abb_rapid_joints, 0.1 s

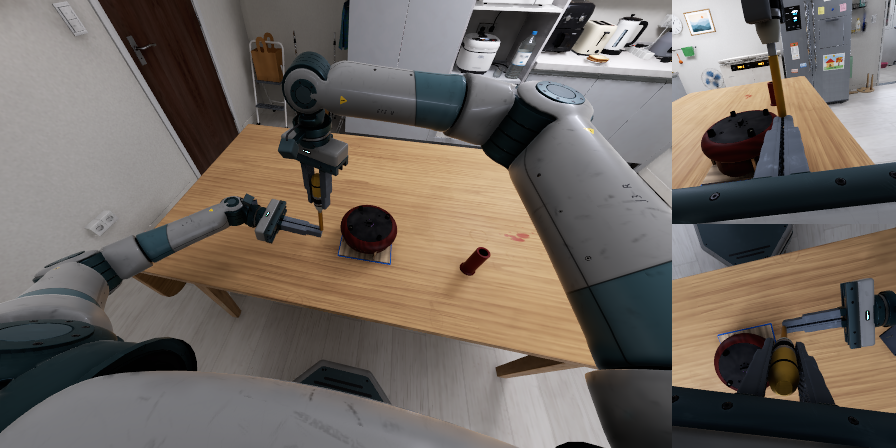R joints 95 -1 -85 94 -86 95 -65, 508 138 1043, 1 0 -100, 35 94 0, 29. L joints 28 54 -49 100 -37 54 -94, 508 149 909, 0 -99 -12, -100 0 0, 2. Torso joints 719. Base. Camera 130 18 1438, 61 12 -78, 20 -98 0
T_ROB_R: MoveAbsJ [94.6,-0.8,-84.7,93.9,-86.0,95.2,-64.9], vmax, fine, tool0;
T_ROB_R: g_MoveTo 29.4;
T_ROB_L: MoveAbsJ [28.4,54.1,-48.7,99.9,-37.2,54.3,-94.1], vmax, fine, tool0;
T_ROB_L: g_MoveTo 2.4;
Set_torso [718.6];
Set_base [0.0,0.0,0.0];

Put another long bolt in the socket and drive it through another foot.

T_ROB_R: MoveAbsJ [94.5,-0.7,-84.7,94.1,-86.2,94.9,-64.8], vmax, fine, tool0;
T_ROB_R: g_MoveTo 19.4;
T_ROB_L: MoveAbsJ [28.1,54.0,-48.5,99.9,-36.7,54.4,-94.6], vmax, fine, tool0;
T_ROB_L: g_MoveTo 16.7;
